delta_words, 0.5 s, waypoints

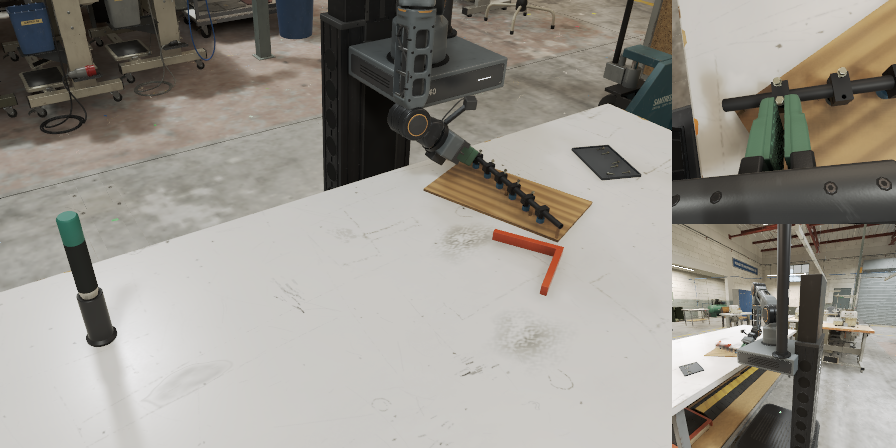R 293 685 1272, 76 59 27, 37 -4 -93, 6. Base. Camera 732, 0 57 82, 100 1 0

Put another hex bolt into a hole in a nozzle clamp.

R open 15 B500500500
